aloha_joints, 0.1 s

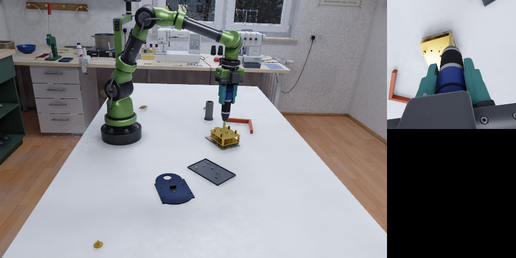R joints 31 22 23 88 -35 87 36, 422 -105 211, -1 -2 -100, -93 -37 2, 35. Camera 222 -1189 571, 7 91 -41, 100 -5 4
[0.543, 0.377, 0.408, 1.527, -0.618, 1.524, 0.632, 0.37]

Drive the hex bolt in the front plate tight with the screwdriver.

[0.553, 0.385, 0.410, 1.560, -0.590, 1.466, 0.647, 0.00]
